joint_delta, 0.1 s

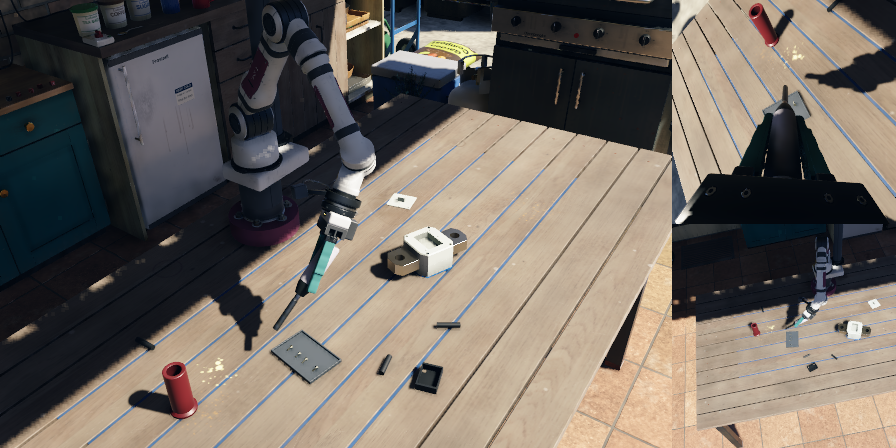R joints 15 29 112 -66 53 -34, 344 -233 137, -6 -57 -82, -72 60 -36, 32. Camera 943 -900 860, -52 65 -56, 80 60 -4

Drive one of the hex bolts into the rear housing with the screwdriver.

R417544540400516635468
